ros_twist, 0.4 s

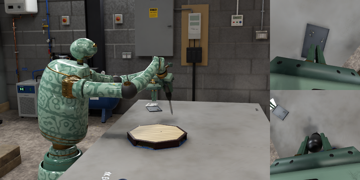R 669 -27 994, 34 45 -83, 81 -59 1, 36. L 620 414 834, 1 -25 -97, -99 -13 2, 6. Base. Camera 417 -1952 1373, 3 98 -19, 100 -3 -2

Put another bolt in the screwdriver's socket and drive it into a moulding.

right_twist: {linear: {x: 0.056, y: -0.204, z: 0.014}, angular: {x: -0.27, y: 0.22, z: -0.29}}
right_gripper: {position: 0.026}
left_twist: {linear: {x: 0.008, y: -0.019, z: -0.002}, angular: {x: 0.19, y: -0.33, z: -1.72}}
left_gripper: {position: 0.008}
cmd_vel: {linear: {x: 0.000, y: 0.000}, angular: {z: 0.000}}
